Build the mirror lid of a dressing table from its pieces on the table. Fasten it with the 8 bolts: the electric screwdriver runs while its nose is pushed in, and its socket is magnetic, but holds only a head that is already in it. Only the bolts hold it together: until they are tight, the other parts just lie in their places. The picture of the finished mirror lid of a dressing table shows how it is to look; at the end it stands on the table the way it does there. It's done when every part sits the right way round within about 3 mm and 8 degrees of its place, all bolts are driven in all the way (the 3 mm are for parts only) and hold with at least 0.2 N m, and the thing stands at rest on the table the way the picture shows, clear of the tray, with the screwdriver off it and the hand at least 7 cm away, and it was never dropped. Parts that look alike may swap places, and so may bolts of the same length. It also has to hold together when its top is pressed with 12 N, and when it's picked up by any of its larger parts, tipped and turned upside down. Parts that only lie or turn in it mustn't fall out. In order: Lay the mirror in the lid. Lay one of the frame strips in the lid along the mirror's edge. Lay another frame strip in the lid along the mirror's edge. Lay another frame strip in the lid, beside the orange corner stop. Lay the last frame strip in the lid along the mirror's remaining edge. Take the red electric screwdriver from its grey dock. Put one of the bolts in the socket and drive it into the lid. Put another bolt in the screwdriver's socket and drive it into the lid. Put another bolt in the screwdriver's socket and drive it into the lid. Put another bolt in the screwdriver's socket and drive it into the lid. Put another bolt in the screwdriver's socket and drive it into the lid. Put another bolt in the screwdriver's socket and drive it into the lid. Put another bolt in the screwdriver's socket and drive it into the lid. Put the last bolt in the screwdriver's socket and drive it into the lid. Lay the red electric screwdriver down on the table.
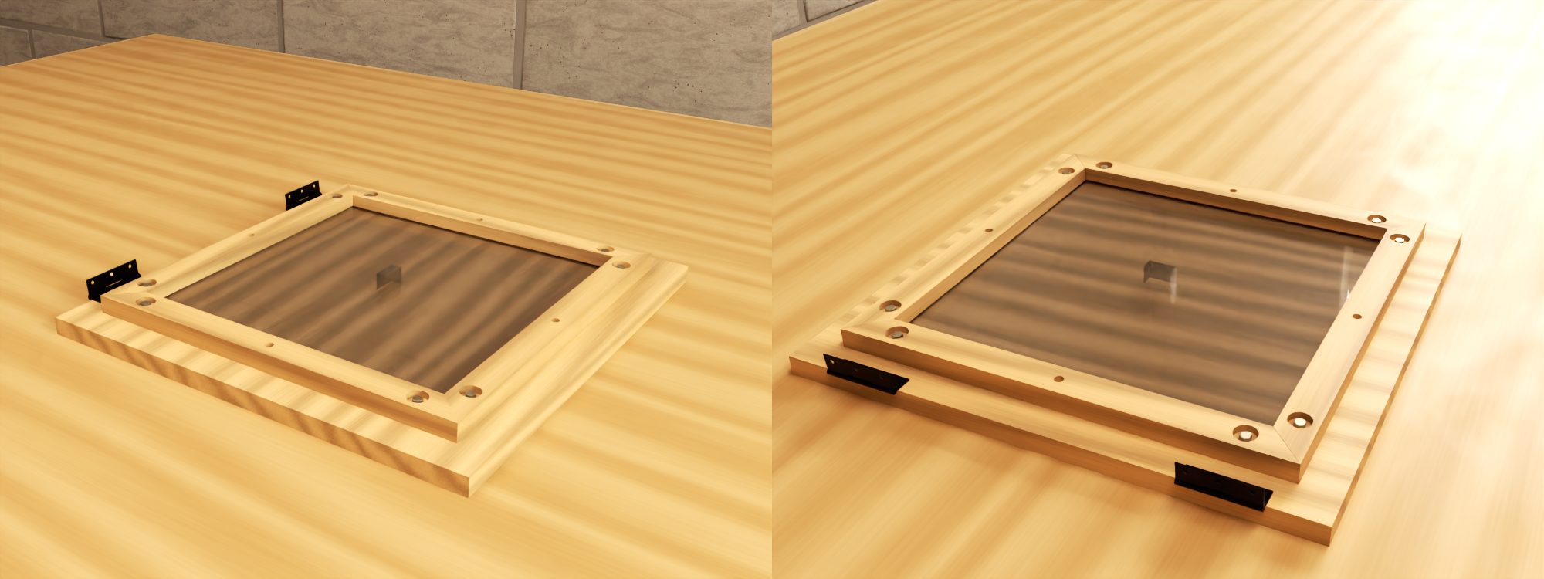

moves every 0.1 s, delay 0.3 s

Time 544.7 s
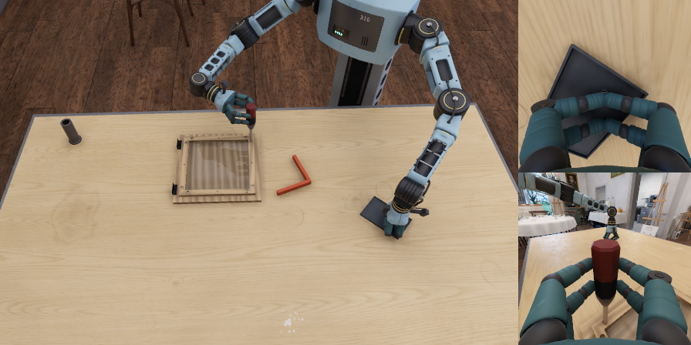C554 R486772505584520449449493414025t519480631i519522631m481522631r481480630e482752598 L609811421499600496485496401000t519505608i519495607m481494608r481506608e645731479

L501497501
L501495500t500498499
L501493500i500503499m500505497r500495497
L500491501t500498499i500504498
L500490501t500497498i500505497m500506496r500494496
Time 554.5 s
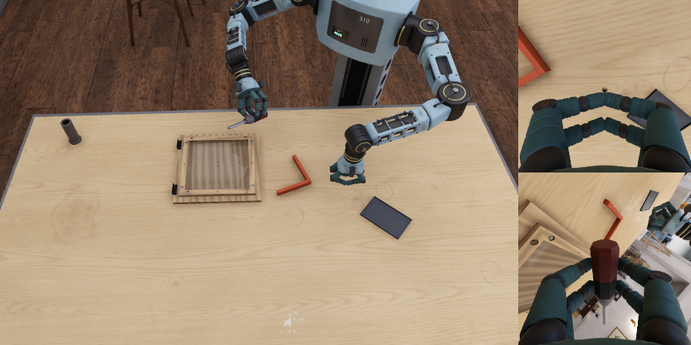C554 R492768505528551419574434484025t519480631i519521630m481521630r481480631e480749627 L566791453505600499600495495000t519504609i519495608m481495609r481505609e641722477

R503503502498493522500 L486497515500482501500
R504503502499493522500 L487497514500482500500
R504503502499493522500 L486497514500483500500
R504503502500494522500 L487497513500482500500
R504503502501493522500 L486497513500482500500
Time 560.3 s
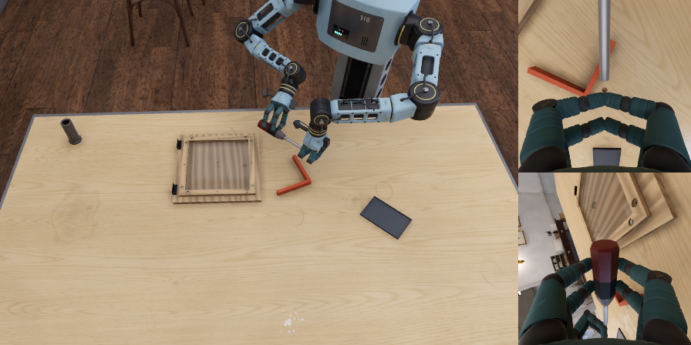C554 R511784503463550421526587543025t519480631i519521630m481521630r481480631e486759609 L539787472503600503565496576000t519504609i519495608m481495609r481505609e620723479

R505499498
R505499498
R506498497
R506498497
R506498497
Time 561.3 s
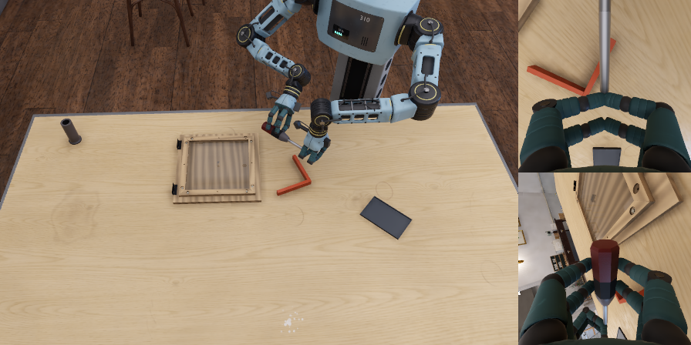C554 R515784500463550422526587543025t519480631i519521630m481521630r481480631e488761605 L540787471503600503565496576000t519504608i519495609m481495609r481505609e620723479

R500498501 Lm500508494r500492494
R499498503
R499498503 Lt500497498i500507495m500507495r500493495
R499498502i500461477 Lt500498500i500504497m500505497r500495497
Lt500499500m500504498r500496498
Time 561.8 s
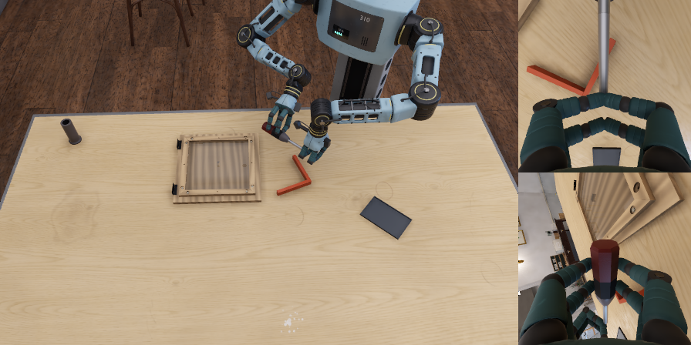C554 R515784500463550422526587543025t519480631i519521630m481521630r481480631e488761605 L540787471503600503565496576000t519503607i519495609m481495609r481505609e620723479

R500498501 Li500503497m500504497
Li500504497r500495497
Lm500505497
hold
Lt500498499
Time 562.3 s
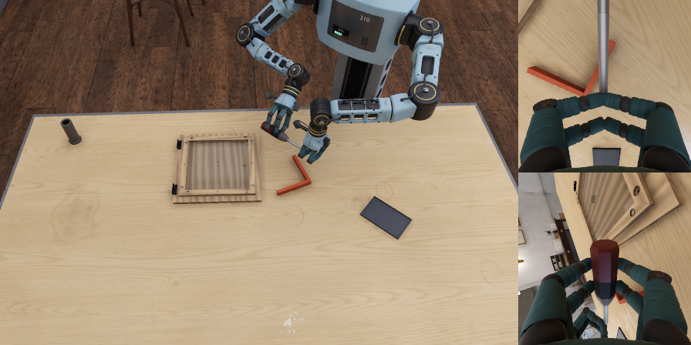C554 R514784500463550422526587543025t519480631i519521630m481521630r481480631e488761605 L540787472503600503565496576000t519504608i519495609m481494609r481506609e620723479

Li500505496m500506496r500494496
hold
Lt500497498i500506495m500507495r500493495
hold
Lt500496497i500507494m500508494r500492494
hold
Lt500499500i500504497m500505497r500495497
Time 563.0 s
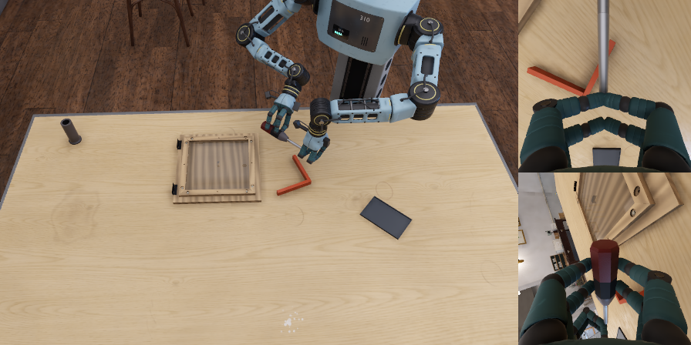C554 R514783500463550422526587543025t519480631i519521630m481522630r481480631e488761606 L540787472503600503565496576000t519504608i519495609m481494609r481506609e619723479

hold
hold
Lt500498499
Lm500506496r500494496
Lt500499499i500503497m500504496r500496496
Lt500504500i500498499m500499498r500501498
Lt500508501i500493500m500494499r500506499
Lt500508501i500492500m500493500r500507500
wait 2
Lt500501500i500499500
hold
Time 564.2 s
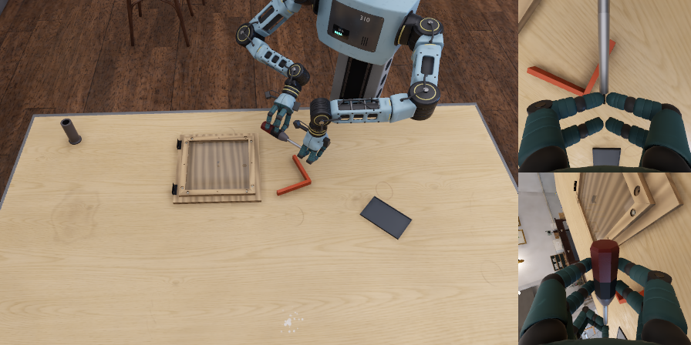C554 R514783500463550421526587543025t519480631i519521630m481521630r481480631e488761606 L540787472503600503565496576004t519511609i519490609m481490609r481510609e619723479

R497499504 L503497498
R491499509499500501500 L508494495
R487497512498497503500 L515491490
R487495512497493507500 L521489486e518492496
R489493509495489510500 L528486481
R491492506494487513500 L533481477
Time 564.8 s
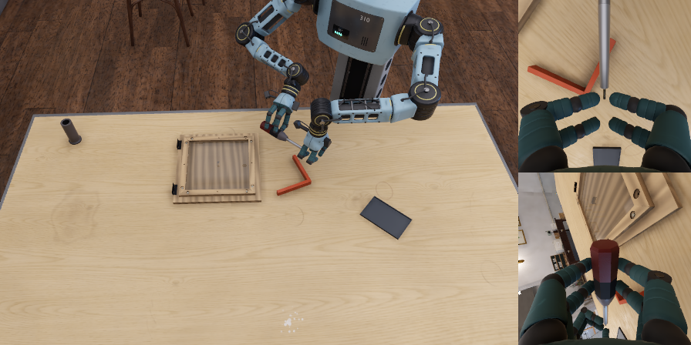C554 R513783501463550421526587543025t519480631i519521630m481521630r481480631e487760607 L540786471503600503565496576010t519513609i519487609m481487609r481513609e620723479

R492491504493485515500 L536477475
R493490503492485516500 L536473475
R493491503492484516500 L534472477
R493491503493484516500 L531473480
R492490504493484516500 L526477483
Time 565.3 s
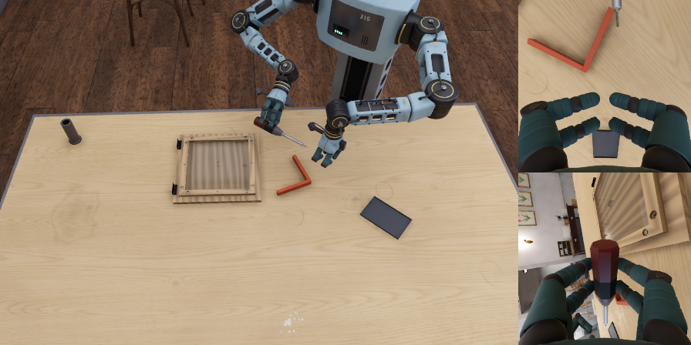C554 R508781505469538413506592539025t519480631i519521630m481521630r481480631e482753617 L552779462503600503565496576010t519513609i519487609m481487609r481513609e632719477

R491490504492485515500 L520484487
R491490504492485515500 L513490492
R492490503492485515500
R492490503493484516500
R492490503493484516500 L501499501
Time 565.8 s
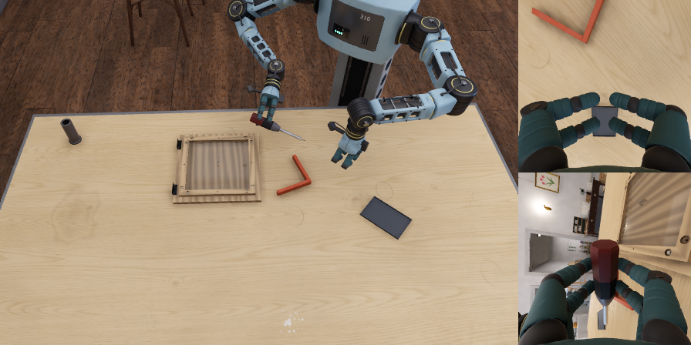C554 R504778507484522404475593525025t519480631i519521630m481521630r481480631e479745626 L565769453502600503565496576010t519513609i519487609m481487609r481513609e643716477

R492491503493485516500 L501499501
R492491503492485516500
R493491503492485516500
R492490502493484516500
R493490502493484516500
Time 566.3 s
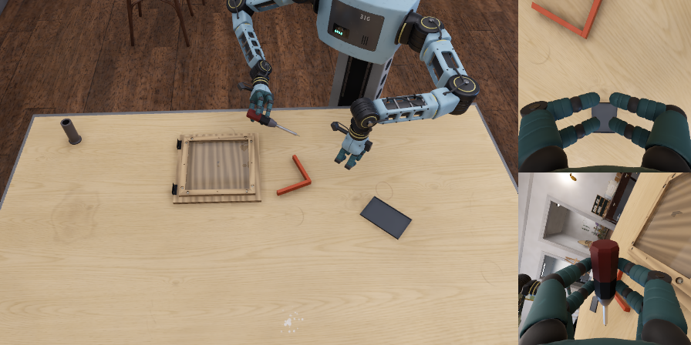C554 R500775508504510401449586506025t519480631i519521630m481521630r481480630e478741631 L566768452503600503565496576010t519513609i519487609m481487609r481513609e644715477

R493489502493484516500
R493489502492484516500
R493489502493484516500
R494489502493484515500
R494489502493484515500
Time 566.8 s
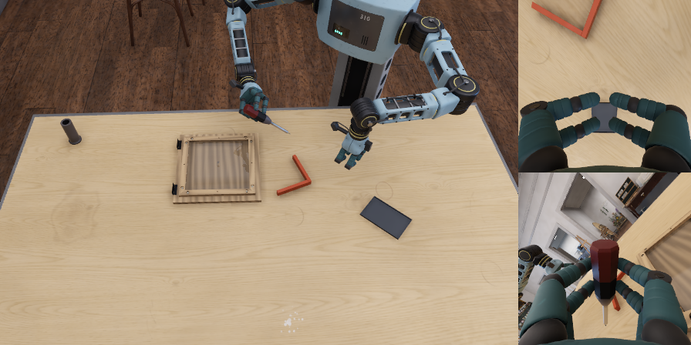C554 R495772509526502403431571483025t519480631i519521630m481521630r481480630e475735630 L566768452503600503565496576010t519513609i519487609m481487609r481513609e644715477

R494489502493484515500e492489483
R494489501493484516500 Le498497500
R493488501493484516500
R493487501492484516500
R493489502492484516500
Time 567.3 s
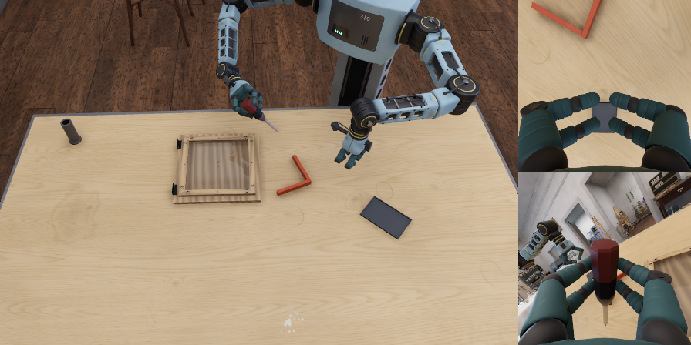C554 R491768510548501412424550459025t519480631i519521630m481521630r481480630e472730625 L566768452503600503565496576010t519513609i519487609m481487609r481513609e644715477

R493488501492484516500
R493487501493484516500
R493487501493485516500
R493487501493485516500
R494487501492485516500
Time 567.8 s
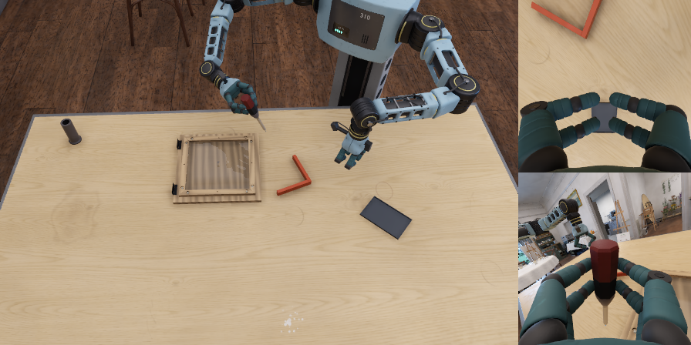C554 R487764510567506426428526436025t519480631i519521630m481521630r481480630e470722615 L566768452503600503565496576010t519513609i519487609m481487609r481513609e644714477

R494491500493485515500m500462478
R495497500493487513500
R497506500495491509500
R500513500497495505500
R501514500
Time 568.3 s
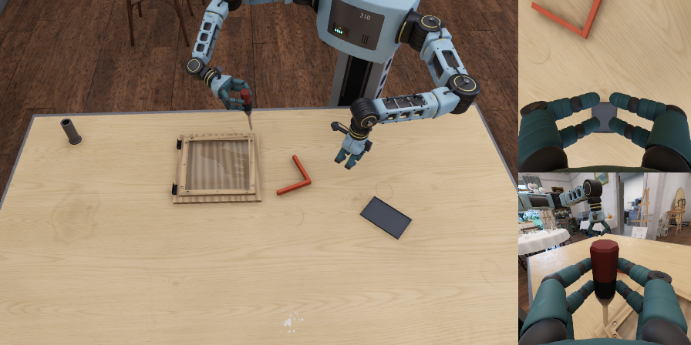C554 R482759510580517442441502419025t519480631i519521630m481521630r481480631e470713603 L566768452503600503565496576010t519513609i519487609m481487609r481513609e644714477

R502508500
hold
hold
hold
hold
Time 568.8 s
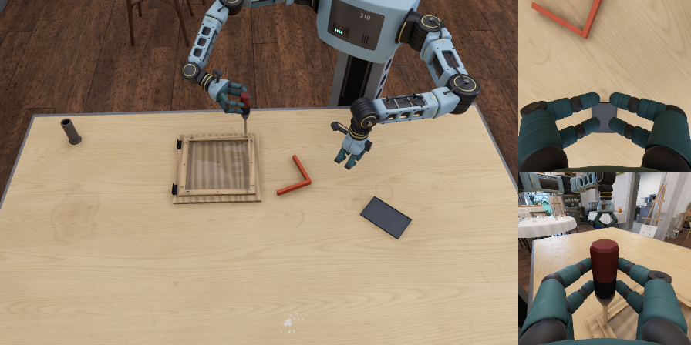C554 R481764510583521449449494414025t519480631i519521630m481521630r481480631e471714596 L566768452503600503565496576010t519513609i519487609m481487609r481513609e644714477

hold
hold
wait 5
Rr500538477
hold
hold
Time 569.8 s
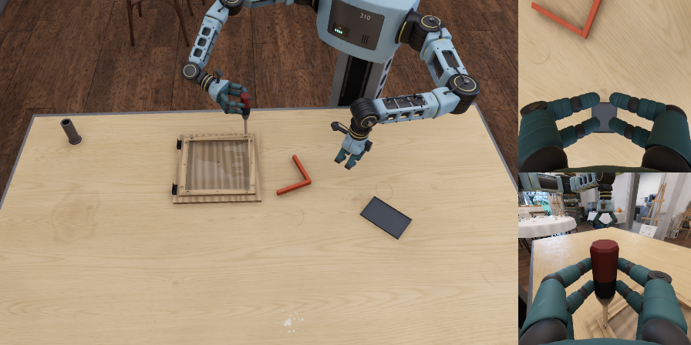C554 R481764510583521448448494415025t519480631i519521630m481521630r481480631e471714596 L566768452503600503565496576010t519513609i519487609m481487609r481513609e644714477

R501499501
R500500502
R500502503
R500505503
R501506502
R501507501
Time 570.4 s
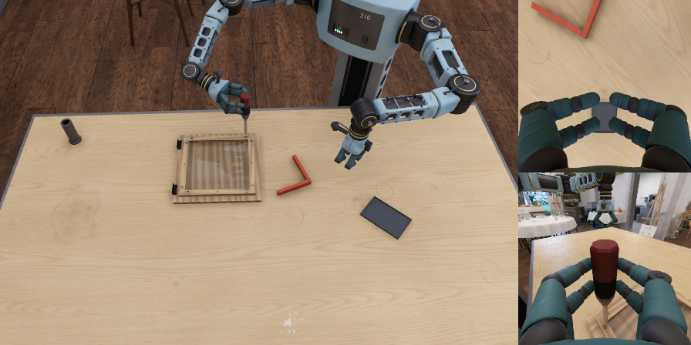C554 R481764510583521448448494415025t519480631i519521630m481521630r481480630e471714596 L566768452503600503565496576010t519513609i519487609m481487609r481513609e644714477

R501508501
R501508501
R501509501
R501509501
hold
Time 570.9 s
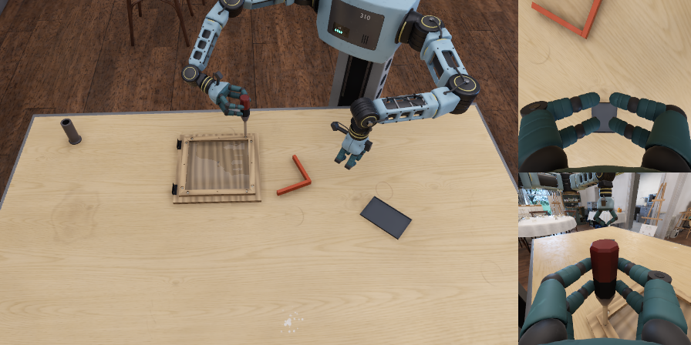C554 R481767510583521448448494415025t519480631i519521630m481521630r481480630e471715596 L566768452503600503565496576010t519513609i519487609m481487609r481513609e644714477

R501505501
R500503501
hold
R500504501
hold
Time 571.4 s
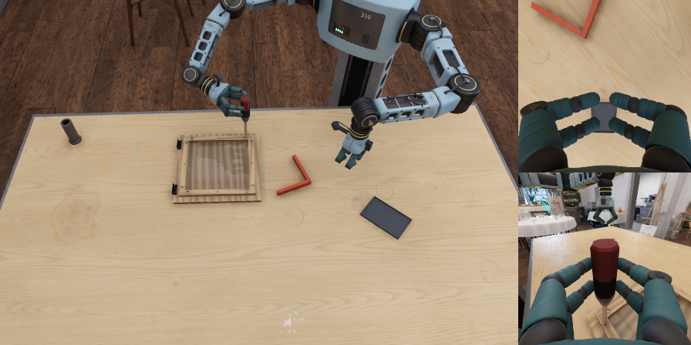C554 R481768510583521448448494415025t519480631i519521630m481521630r481480631e471717595 L567768453503600503565496576010t519513609i519487609m481487609r481513609e643714477

hold
hold
hold
R501499501
hold
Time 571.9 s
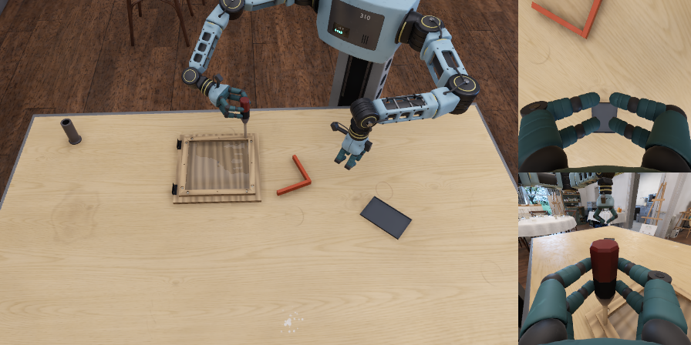C554 R481769510583521448448494415025t519480631i519521630m481521630r481480631e471717595 L566768452503600503565496576010t519513609i519487609m481487609r481513609e644714477

R501500501
R501501501
R501502501
R501503501
R501503501
R501503501
hold
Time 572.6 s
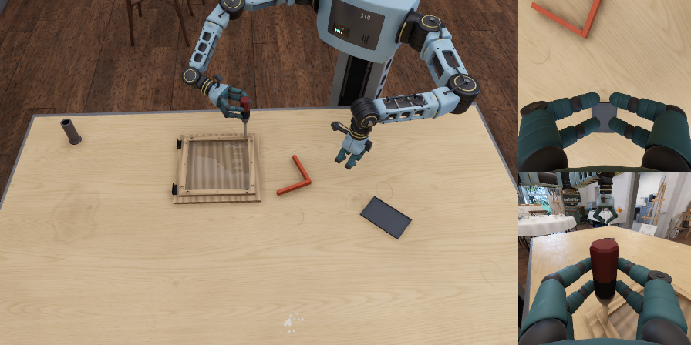C554 R481770510583521448448493415025t519480631i519521630m481521630r481480631e471717595 L566768452503600503565496576010t519513609i519487609m481487609r481513609e644714477

hold
R501503501
hold
hold
R501503501
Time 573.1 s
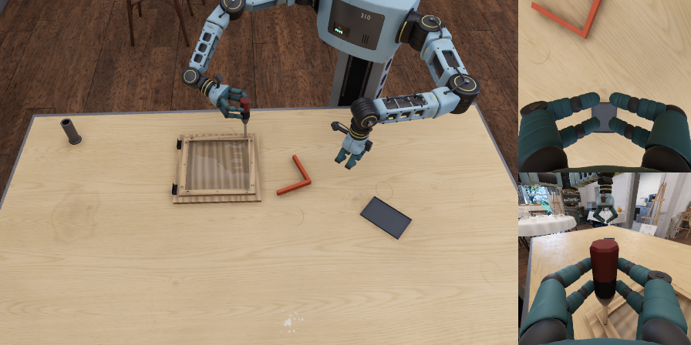C554 R481770510583521448448493415025t519480631i519521630m481521630r481480631e472717594 L566768452503600503565496576010t519513609i519487609m481487609r481513609e644714477

hold
hold
R501503501
hold
hold
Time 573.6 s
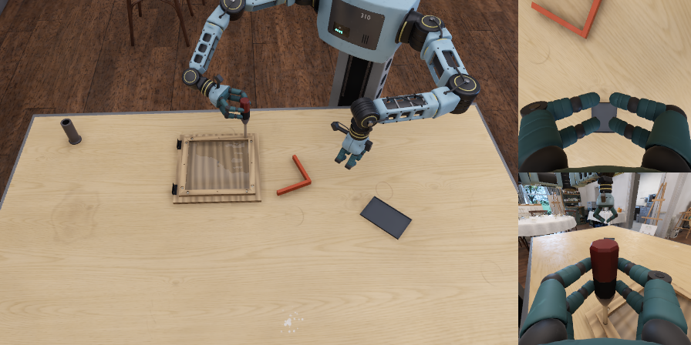C554 R481771510583521448448493415025t519480631i519521630m481521630r481480630e472718594 L566768452503600503565496576010t519513609i519487609m481487609r481513609e644714477

hold
R501503501
hold
R501503501
hold
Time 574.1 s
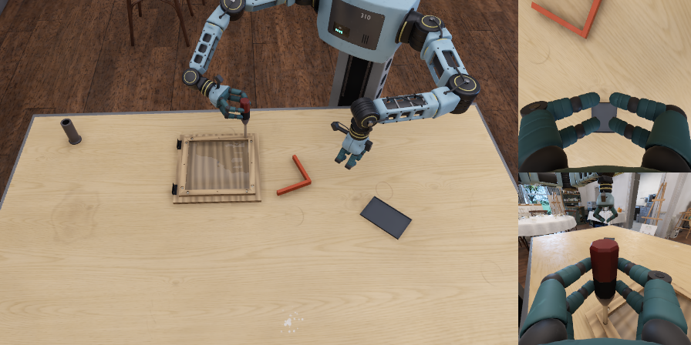C554 R481771510583521448448493415025t519480631i519521630m481521630r481480630e472718594 L566768452503600503565496576010t519513609i519487609m481487609r481513609e644714477

hold
R501503501
hold
hold
hold
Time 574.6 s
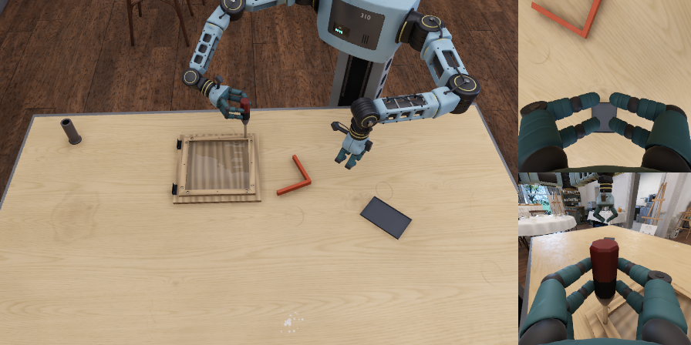C554 R481771510583521448448493415025t519480631i519521630m481521630r481480630e472718594 L566768452503600503565496576010t519513609i519487609m481487609r481513609e644714477

R501503501
hold
hold
hold
hold
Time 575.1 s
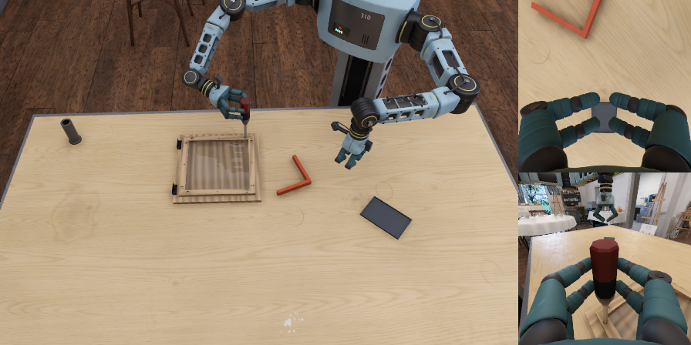C554 R481771510583521448448493415025t519480631i519521630m481521630r481480630e472718594 L566768452503600503565496576010t519513609i519487609m481487609r481513609e644714477

R500503501
hold
hold
hold
R501503501
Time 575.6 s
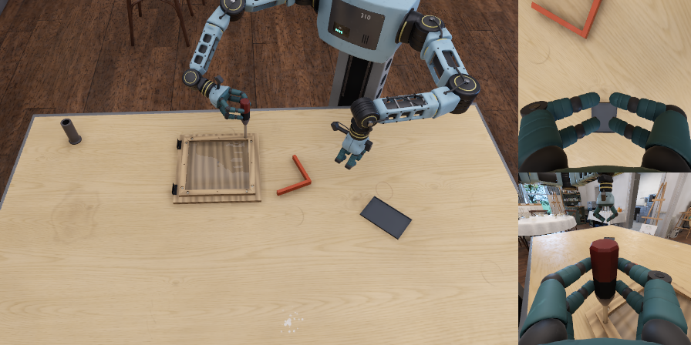C554 R481772510583521448449493415025t519480631i519521630m481521630r481480630e472718594 L566768452503600503565496576010t519513609i519487609m481487609r481513609e644714477

Rm501462479
hold
hold
hold
hold
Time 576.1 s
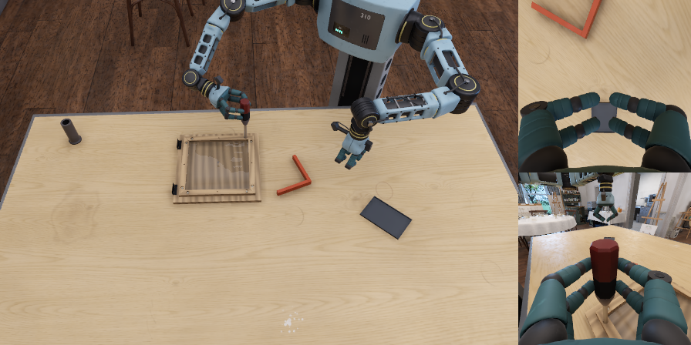C554 R481772510583521448449493415025t519480631i519521630m481521630r481480630e472719594 L567768452503600503565496576010t519513609i519487609m481487609r481513609e644714477

hold
Rm501462479
R501503501m501462478
Ri501460476m501460476r501536478
Rm501460477r501536478
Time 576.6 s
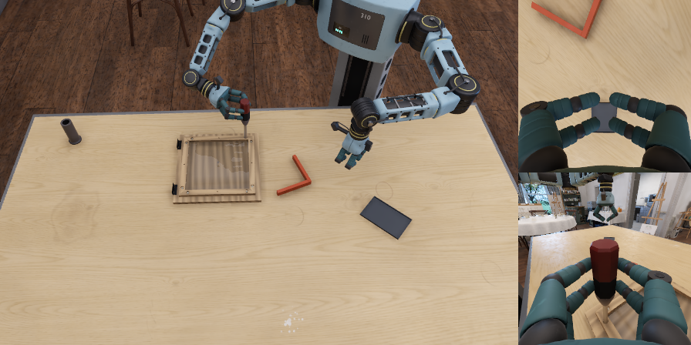C554 R481772510583521448449493415025t519480631i519521630m481521630r481480630e472719594 L567768452503600503565496576010t519513609i519487609m481487609r481513609e644714477

Ri501460476m501460477r501536478
Ri501460476r501536478
R501503501i501460476
Ri501460476m501460477
Ri501460476m501460477
Ri501460476
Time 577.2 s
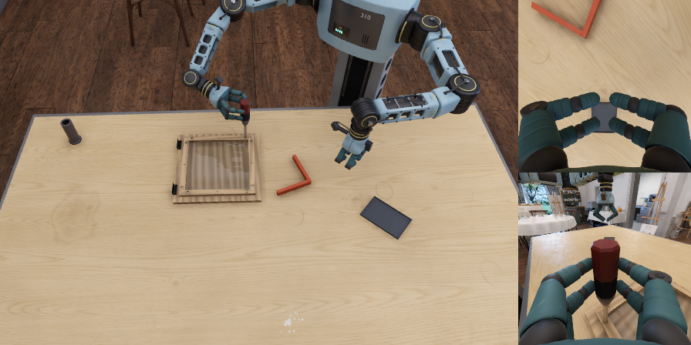C554 R481772510583521448449493415025t519481630i519522631m481522631r481481630e472719593 L567768452503600503565496576010t519513609i519487609m481487609r481513609e644714477

Ri501460476r501536479
Ri501460476r501536479
Ri501460476m501460477r501536479
Ri501460476m501460477r501536479
Ri501460476m501460477r501536479
Ri501460476m501460477r501536479
Ri501460476m501460477r501536479
Ri501460476m501460477r501536479
Ri501460476m501460477r501536479
Rt499523491i501460476m501460477r501536479
Ri501460476m501460477r501536479
Ri501460476m501460477r501536479
Rt500524490i501460476m501461477r501536479
Ri501461476m501461477r501536479
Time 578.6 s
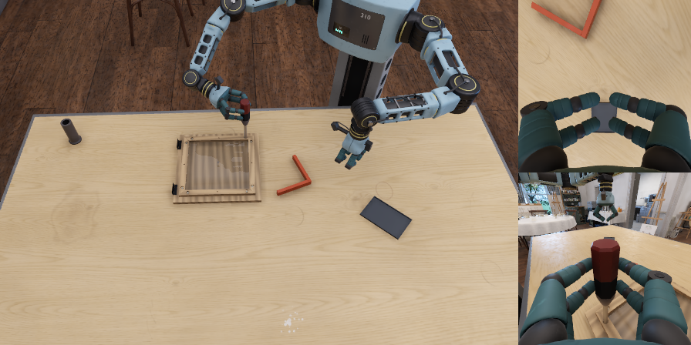C554 R481772510583521448449493415025t519481631i519522631m481522631r481481630e472719594 L567768453503600503565496576010t519513609i519487609m481487609r481513609e644714477

Ri501461476m501461477r501536479
Ri501461476m501461477
Ri501461476m501461477
Ri501461476m501461477
Ri501461476m501461477
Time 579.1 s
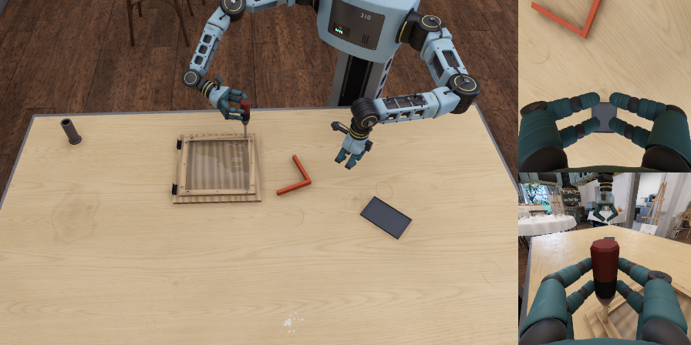C554 R481772510583521448449493415025t519480631i519521630m481522630r481480630e472719593 L567768453503600503565496576010t519513609i519487609m481487609r481513609e643714477

Ri501461476m501461477
Ri501461476m501461477
Ri501461476m501461477
Ri501461476m501461477
Ri501461476m501461477
Ri501461476m501461477
Ri501461476m501461477
Ri501461476m501461477
Ri501461476m501461477
Ri501461476m501461477r501537479
Ri501461476m501461477r501537479
Ri501461476m501461477
Ri501461476m501461477
Rm501461477
Rm501461477
Rm501461477
Rm501461477
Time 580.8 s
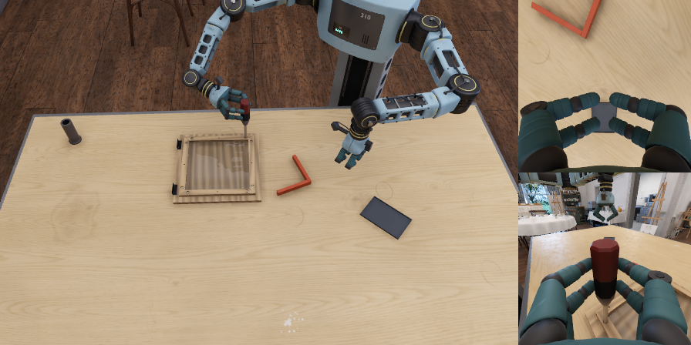C554 R481772510583521448449493415025t519480631i519521630m481522630r481480630e472719593 L567768452503600503565496576010t519513609i519487609m481487609r481513609e644714477

Rm501461477
R500504501m501461477
Rm501461477
R501503501m501461477
R501503501m501461477
Rm501461477
Rm501461477
Rm501461477
Rm501461477
Rm501461477
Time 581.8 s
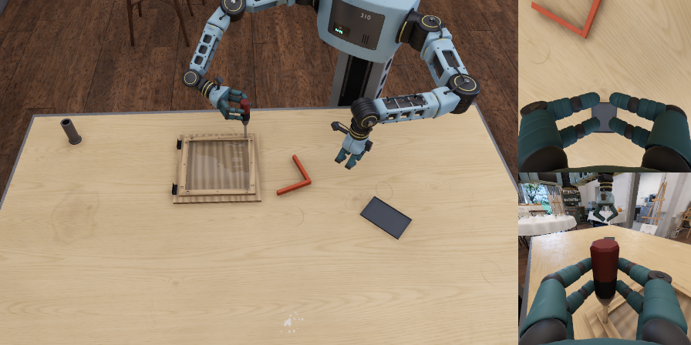C554 R481772510583521448449493415025t519480631i519521630m481522630r481480630e472719593 L567768452503600503565496576010t519513609i519487609m481487609r481513609e643714477

Rm501461477
Rm501461477
Rm501461477
Rm501461477
Rm501461477
Rm501461477
Rm501461477
Rm501461477
Rm501461477
Rm501461477
Rm501461477
Rm501461477
Rm501461477r501537479
Rm501461477r501537479
Rm501461477r501537479
Rm501461477r501537479
Rm501461477r501537479
Rm501461477r501537479
Rm501461477r501537479
Rm501461477r501537479
Rm501461477r501537479
Rm501461477r501537479
Rm501461477r501537479
Rm501461477r501537479
Rm501461477r501537479
Rm501461477r501537479
Rm501461477r501537479
Rm501461477r501537479
Rm501461477r501537479
Rm501461477r501537479
Rm501461477r501537479
Rm501461477r501537479
Rm501461477r501537479
Rm501461477r501537479
Rm501461477r501537479
Rm501461477r501537479
Rm501461477r501537479
Rm501461477r501537479
Rm501461477r501537479
Rm501461477r501537479
Rm501461477r501537479
Rm501461477r501537479
Rm501461477r501537479
Rm501461477r501537479
Rm501461477r501537479
Rm501461477r501537479
Rm501461477r501537479
Rm501461477r501537479
Rm501461477r501537479
Rm501461477r501537479
Rm501461477r501537479
Rm501461477r501537479
Rm501461477r501537479
Rm501461477r501537479
Rm501461477r501537479
Rm501461477r501537479
Rm501461477r501537479
Rm501461477r501537479
Rm501461477r501537479
Rm501461477r501537479
Rm501461477r501537479
Rm501461477r501537479
Rm501461477r501537479
Rm501461477r501537479
Rm501461477r501537479
Rm501461477r501537479
Rm501461477r501537479
Rm501461477r501537479
Rm501461477r501537479
Rm501461477r501537479
R501500501m501461477r501537479
R500494501m501461477r501537479
R501486501m501461477r501537479
R501477502i501461477m501461477r501537479
R506472502502502499500i501461477r501537479
R513477503507507498500i501461477m501461477r501537479
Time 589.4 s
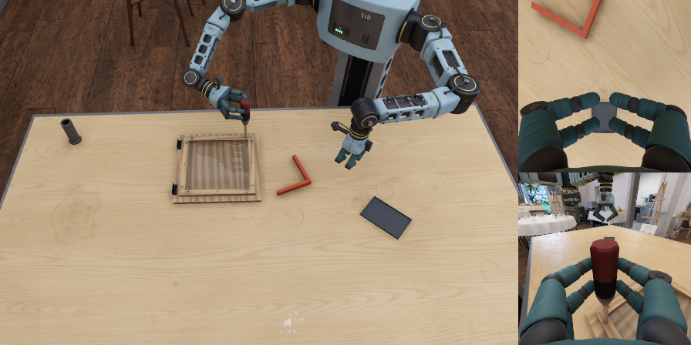C554 R481771510583521448449494415025t519480631i519521630m481521630r481480630e472718594 L566768452503600503565496576010t519513609i519487609m481487609r481513609e644714477

R521486502511511496500r501537479
R526493502514514494500r501537479
R528498502515516494500
R528500503515516494500
R529499503515516494500
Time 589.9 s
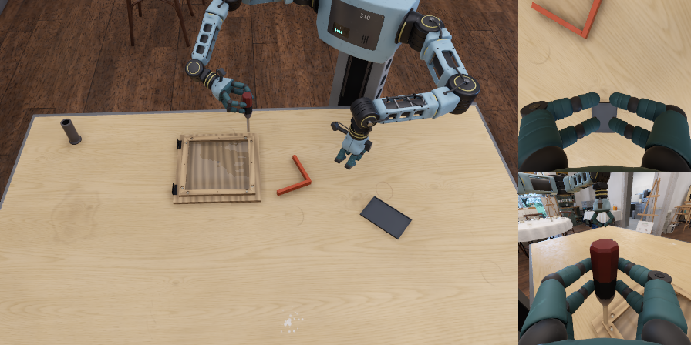C554 R484763511580523444443501418025t518480631i519521630m481521630r481480630e470710602 L566768452503600503565496576010t519513609i519487609m481487609r481513609e644714477

R529498502515516493500
R529498502516516493500
R529499501516516494500
R530499502516516494500
R530500501515516494500
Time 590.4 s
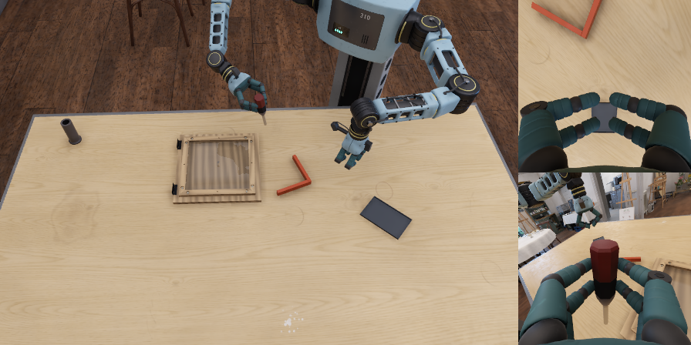C554 R497763512567530432426524437025t518480631i519521630m481521630r481480630e469705614 L566768452503600503565496576010t519513609i519487609m481487609r481513609e644714477

R530499501515516494500e502484497
R529498501515516494500
R529498501515516494500
R529499502516516494500
R530500502516516494500e500502489
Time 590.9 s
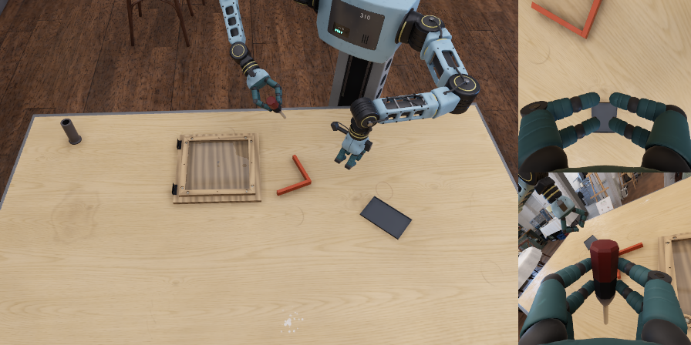C554 R510763513553542426417543465025t518480631i519521630m481521630r481480630e470700618 L566768452503600503565496576010t519513609i519487609m481487609r481513609e644714477

R530501502516515494500
R530502502516515493500e496523487
R528501501515515494500
R528502501515516494500
R529502501515516494500
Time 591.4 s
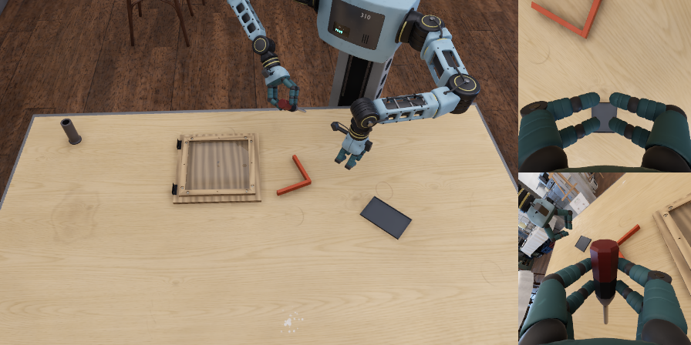C554 R523763514538556426417555499025t518480631i519521630m481521630r481480630e470698614 L566768452503600503565496576010t519513609i519487609m481487609r481513609e644714477

R529502500515516494500
R529501499514516494500
R529502500515516494500
R529502501515516493500e514492456
R529503501515516493500
